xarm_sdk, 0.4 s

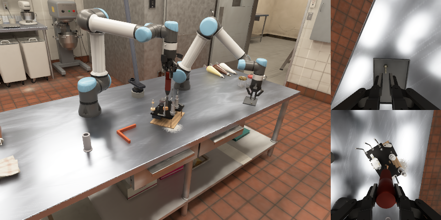R 418 -39 315, 0 -1 -100, 100 1 0, 37. L 607 660 56, -1 0 -100, -88 -48 1, 14. Camera 1461 -911 775, -68 56 -46, 62 79 4
right.set_servo_cartesian([417.8, -39.5, 314.6, 179.9, 0.8, 90.5])
right.set_gripper_position(367)
left.set_servo_cartesian([606.9, 659.9, 55.8, 179.6, 0.1, -61.6])
left.set_gripper_position(139)

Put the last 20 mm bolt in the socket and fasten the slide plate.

right.set_servo_cartesian([417.6, -39.0, 342.1, 179.9, 0.8, 90.5])
right.set_gripper_position(4)
left.set_servo_cartesian([606.6, 660.2, 33.7, 179.7, 0.1, -61.6])
